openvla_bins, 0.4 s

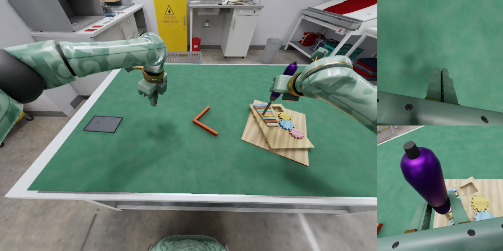R 346 -138 485, 19 -16 97, 97 18 -16, 31. L -145 -96 524, -21 55 81, 42 -69 59, 2. Base. Head 0 50. Camera 455, 0 -65 -76

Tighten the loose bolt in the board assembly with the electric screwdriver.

130 131 128 128 128 128 1 128 128 128 128 128 128 0 128 128 128 128 128
